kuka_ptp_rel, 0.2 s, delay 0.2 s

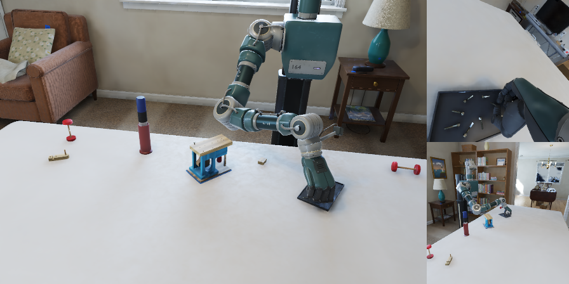R joints 47 16 -52 89 36 -77 25, 581 50 10, -12 -1 -99, 88 46 -11, 0, tips 18 37 106, 19 57 108, 6 43 74, -10 40 66, -21 39 60. Torso joints 611. Base. Camera 1398 -149 662, -85 -12 -51, -15 99 1

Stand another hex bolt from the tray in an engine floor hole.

PTP_REL {A1 -0.07, A2 0.00, A3 0.00, A4 -0.32, A5 0.00, A6 0.30, A7 -0.19}
